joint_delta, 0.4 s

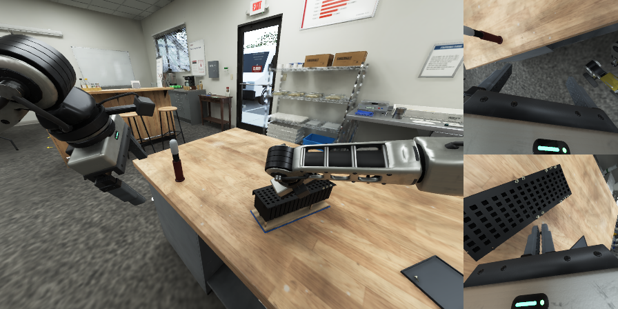R joints 103 13 -109 89 -117 92 55, 551 -99 157, 53 -43 -73, 20 -77 60, 6. L joints 97 76 -59 134 -83 103 -1, 347 281 289, 42 0 -91, -78 -51 -36, 108. Torso joints 333. Base. Camera 129 23 476, 87 22 -45, 24 -97 0

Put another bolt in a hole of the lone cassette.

R437382509420336479820494 L500500500500500499500500 B500500500
